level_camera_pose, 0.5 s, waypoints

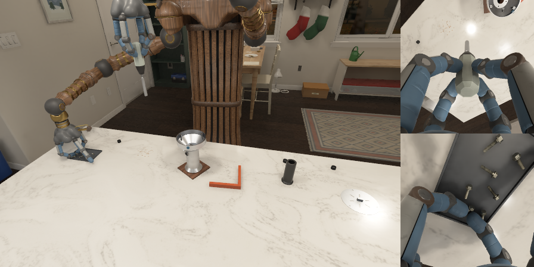R -701 671 911, 0 100 0, -54 0 -84, 4, tips 0 -12 162, 143 0 160, 0 12 162, -146 0 158. L -238 146 821, 0 100 0, 98 0 -19, 27, tips 0 23 178, 23 0 177, 0 -24 178, -24 0 178. Base. Camera 1434, -2 53 85, 100 5 0
R325668478500600500446500416004t500500500i500500500m500500500r500500500 L441536455500600500598500481027t500500500i500500500m500500500r500500500 B500500500

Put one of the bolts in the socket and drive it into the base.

R325668478500600500446500416000t500505499i502500498m500494498r502500502 L440536455500600500598500481012t500477486i472503483m497531480r529500482
